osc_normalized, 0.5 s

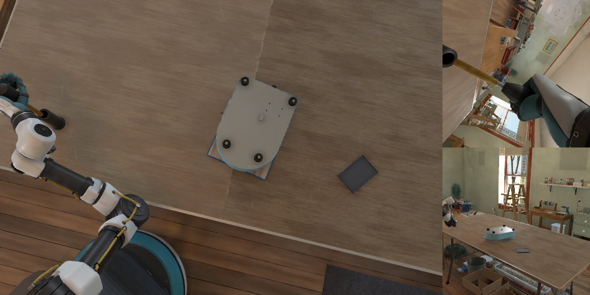R 570 -430 266, 68 -69 -27, 71 71 -4, 0, tips 16 41 122, 21 49 125, 6 45 124, -12 47 121, -27 52 109. Base. Camera -102 -544 1259, 13 -14 -98, -73 -69 0

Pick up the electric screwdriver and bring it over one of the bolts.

[0.008, -0.002, 0.111, 0.006, -0.012, 0.001, 1.00, 0.008, 0.001, 0.002, 0.000, 0.000, 0.000, 0.000, 0.000, 0.000, 0.000, 0.000, 0.000, 0.000, 0.000, 0.000, 0.000, 0.000, 0.000]
